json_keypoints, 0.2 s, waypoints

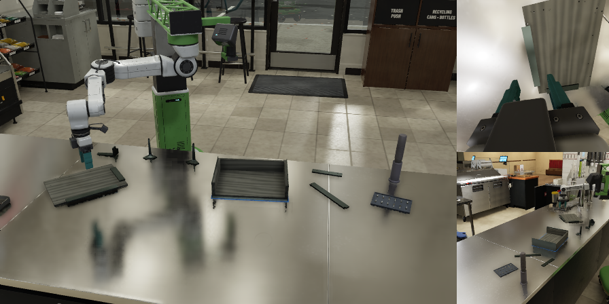R 670 -492 160, 0 0 -100, -97 -23 0, 56. Base. Camera 2275 -426 965, -85 28 -45, 32 95 -1
{"arm": {"points": [670.0, -492.7, 279.6, 706.7, -483.3, 159.5, 632.4, -501.0, 159.7]}, "base": [0.0, 0.0, 0.000]}

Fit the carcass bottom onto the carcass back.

{"arm": {"points": [666.2, -487.5, 228.2, 702.0, -479.6, 108.4, 631.6, -496.3, 108.1]}}
